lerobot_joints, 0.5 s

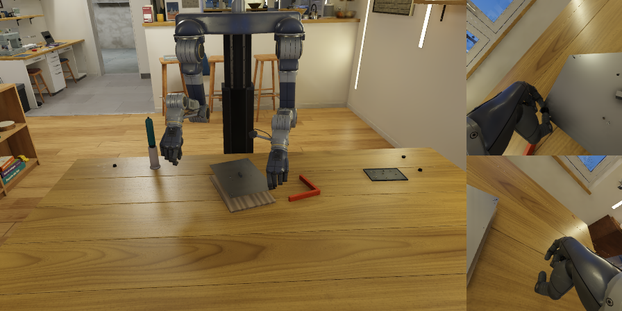R joints 18 -7 -5 120 3 -77 -5, 401 -261 113, -1 0 -100, 99 -14 0, 15, tips 17 26 106, 17 67 108, 7 44 74, -10 40 66, -21 39 60. L joints -5 11 -10 90 1 -61 -1, 516 87 57, 5 0 -100, -96 28 -5, 5, tips 18 -32 107, 18 -60 108, 6 -43 69, -10 -41 60, -21 -40 55. Torso joints 619. Base. Camera 1495 -88 677, -90 3 -44, 4 100 -2
{"right_j1.pos": 18.3, "right_j2.pos": -7.1, "right_j3.pos": -4.6, "right_j4.pos": 120.2, "right_j5.pos": 2.6, "right_j6.pos": -76.5, "right_j7.pos": -5.5, "right_grip.pos": 15, "right_thumb_x.pos": 16.8, "right_thumb_y.pos": 25.9, "right_thumb_z.pos": 106.1, "right_index_x.pos": 17.4, "right_index_y.pos": 67.4, "right_index_z.pos": 107.8, "right_middle_x.pos": 6.6, "right_middle_y.pos": 43.9, "right_middle_z.pos": 74.0, "right_ring_x.pos": -10.0, "right_ring_y.pos": 40.4, "right_ring_z.pos": 66.3, "right_little_x.pos": -21.0, "right_little_y.pos": 39.1, "right_little_z.pos": 59.8, "left_j1.pos": -4.7, "left_j2.pos": 11.2, "left_j3.pos": -10.5, "left_j4.pos": 90.2, "left_j5.pos": 1.5, "left_j6.pos": -61.5, "left_j7.pos": -0.7, "left_grip.pos": 5, "left_thumb_x.pos": 17.7, "left_thumb_y.pos": -31.9, "left_thumb_z.pos": 106.7, "left_index_x.pos": 18.1, "left_index_y.pos": -59.7, "left_index_z.pos": 108.4, "left_middle_x.pos": 6.4, "left_middle_y.pos": -43.3, "left_middle_z.pos": 68.5, "left_ring_x.pos": -9.6, "left_ring_y.pos": -41.0, "left_ring_z.pos": 60.5, "left_little_x.pos": -21.4, "left_little_y.pos": -40.1, "left_little_z.pos": 55.3, "t1.pos": 619.4, "forward.pos": 0.0, "left.pos": 0.0, "turn_left.pos": 0.0}

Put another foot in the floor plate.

{"right_j1.pos": 18.3, "right_j2.pos": -7.1, "right_j3.pos": -4.6, "right_j4.pos": 120.2, "right_j5.pos": 2.6, "right_j6.pos": -76.5, "right_j7.pos": -5.5, "right_grip.pos": 15, "right_thumb_x.pos": 16.8, "right_thumb_y.pos": 25.6, "right_thumb_z.pos": 105.3, "right_index_x.pos": 17.3, "right_index_y.pos": 68.0, "right_index_z.pos": 107.4, "right_middle_x.pos": 6.6, "right_middle_y.pos": 43.9, "right_middle_z.pos": 74.2, "right_ring_x.pos": -10.0, "right_ring_y.pos": 40.4, "right_ring_z.pos": 66.4, "right_little_x.pos": -21.4, "right_little_y.pos": 39.2, "right_little_z.pos": 59.3, "left_j1.pos": -4.7, "left_j2.pos": 11.1, "left_j3.pos": -10.5, "left_j4.pos": 90.3, "left_j5.pos": 1.5, "left_j6.pos": -61.5, "left_j7.pos": -0.7, "left_grip.pos": 16, "left_thumb_x.pos": 16.7, "left_thumb_y.pos": -25.6, "left_thumb_z.pos": 106.9, "left_index_x.pos": 17.1, "left_index_y.pos": -67.9, "left_index_z.pos": 108.4, "left_middle_x.pos": 6.4, "left_middle_y.pos": -43.3, "left_middle_z.pos": 72.7, "left_ring_x.pos": -9.6, "left_ring_y.pos": -40.0, "left_ring_z.pos": 64.1, "left_little_x.pos": -21.4, "left_little_y.pos": -40.1, "left_little_z.pos": 56.8, "t1.pos": 619.4, "forward.pos": -0.1, "left.pos": -0.2, "turn_left.pos": 0.0}
